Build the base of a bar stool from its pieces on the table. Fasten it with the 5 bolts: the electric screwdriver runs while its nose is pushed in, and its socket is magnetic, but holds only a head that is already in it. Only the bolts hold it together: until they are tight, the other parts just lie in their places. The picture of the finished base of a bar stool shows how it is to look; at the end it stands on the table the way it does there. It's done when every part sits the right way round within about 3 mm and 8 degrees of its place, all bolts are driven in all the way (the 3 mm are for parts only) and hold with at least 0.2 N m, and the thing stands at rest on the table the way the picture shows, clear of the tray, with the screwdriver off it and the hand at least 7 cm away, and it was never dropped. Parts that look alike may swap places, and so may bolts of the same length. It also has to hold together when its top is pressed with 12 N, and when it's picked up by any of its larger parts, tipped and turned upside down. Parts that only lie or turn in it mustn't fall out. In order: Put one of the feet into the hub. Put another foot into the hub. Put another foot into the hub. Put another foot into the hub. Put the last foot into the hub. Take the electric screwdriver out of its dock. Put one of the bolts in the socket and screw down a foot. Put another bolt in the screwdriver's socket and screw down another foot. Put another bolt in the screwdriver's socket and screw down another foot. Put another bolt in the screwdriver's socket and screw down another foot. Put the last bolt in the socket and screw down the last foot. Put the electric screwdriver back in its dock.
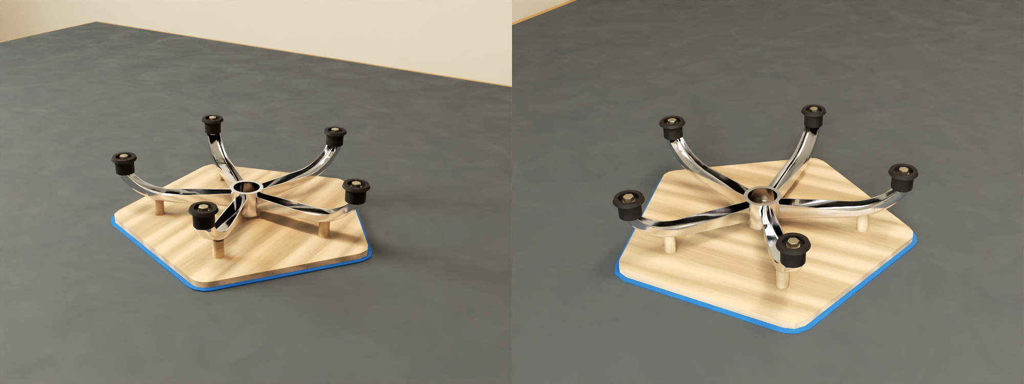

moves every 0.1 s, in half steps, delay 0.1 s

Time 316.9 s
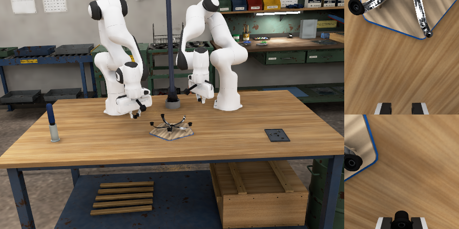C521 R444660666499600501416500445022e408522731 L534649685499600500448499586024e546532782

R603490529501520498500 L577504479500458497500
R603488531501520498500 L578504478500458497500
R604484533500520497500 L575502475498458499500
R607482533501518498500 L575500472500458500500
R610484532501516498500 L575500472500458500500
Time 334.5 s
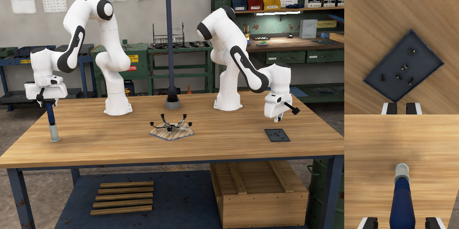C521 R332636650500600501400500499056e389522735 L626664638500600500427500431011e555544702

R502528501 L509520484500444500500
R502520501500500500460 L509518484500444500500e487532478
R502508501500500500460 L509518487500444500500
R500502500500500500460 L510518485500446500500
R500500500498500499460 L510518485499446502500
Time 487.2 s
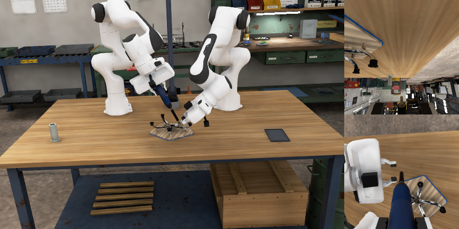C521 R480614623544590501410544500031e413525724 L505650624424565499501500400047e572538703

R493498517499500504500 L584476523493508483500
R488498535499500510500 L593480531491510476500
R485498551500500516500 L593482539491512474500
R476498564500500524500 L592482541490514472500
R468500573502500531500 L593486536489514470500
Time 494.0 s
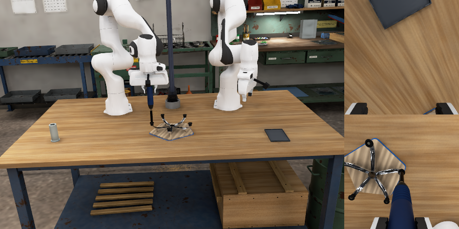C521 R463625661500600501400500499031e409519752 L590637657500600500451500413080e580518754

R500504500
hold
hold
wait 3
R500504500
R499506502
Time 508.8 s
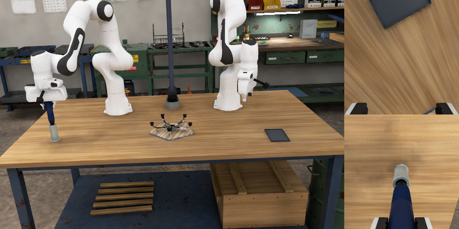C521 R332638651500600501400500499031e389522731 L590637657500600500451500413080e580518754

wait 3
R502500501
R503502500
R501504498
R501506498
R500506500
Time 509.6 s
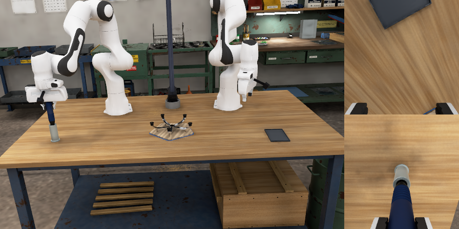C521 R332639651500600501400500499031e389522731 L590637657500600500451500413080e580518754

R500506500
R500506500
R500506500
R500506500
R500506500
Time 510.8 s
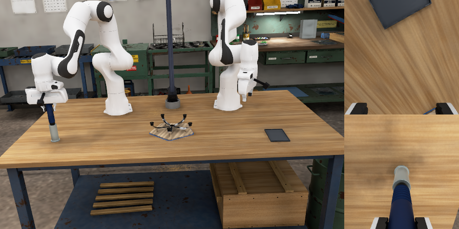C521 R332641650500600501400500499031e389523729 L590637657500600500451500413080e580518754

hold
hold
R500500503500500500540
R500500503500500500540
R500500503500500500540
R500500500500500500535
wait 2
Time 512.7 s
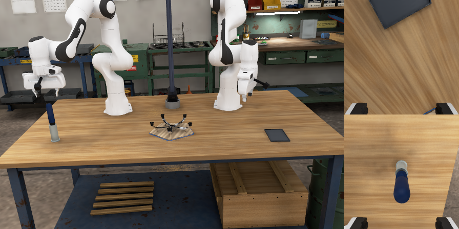C521 R332619651500600500400500499080e391520742 L590637657500600500451500413080e580518754

R500466500
R500480500
hold
hold
hold
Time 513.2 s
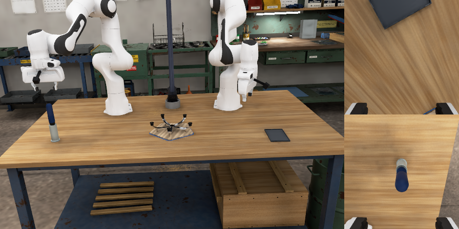C521 R332613651500600500400500499080e392519746 L590637657500600500451500413080e580518754

hold
hold
hold
hold
hold
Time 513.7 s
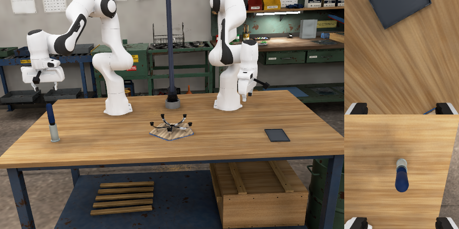C521 R332613651500600500400500499080e392519746 L590637657500600500451500413080e580518754

hold
hold
hold
hold
hold
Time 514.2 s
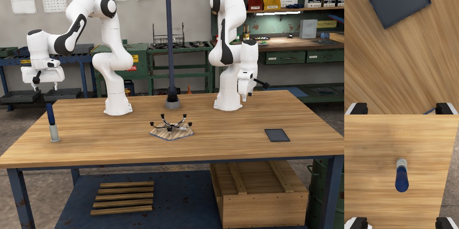C521 R332613651500600500400500499080e392519746 L590637657500600500451500413080e580518754

done
